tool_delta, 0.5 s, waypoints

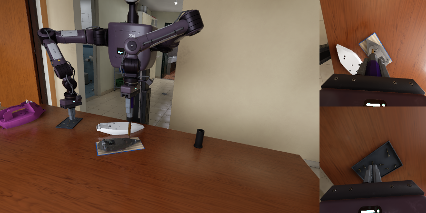R -495 458 1006, 0 100 0, -51 0 -86, 3. L -117 300 802, 0 100 0, -28 0 -96, 29. Base. Camera 493, 3 32 95, 100 -8 0

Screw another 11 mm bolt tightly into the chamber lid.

R501500507500500500506 L499500504500500500471 B500500500
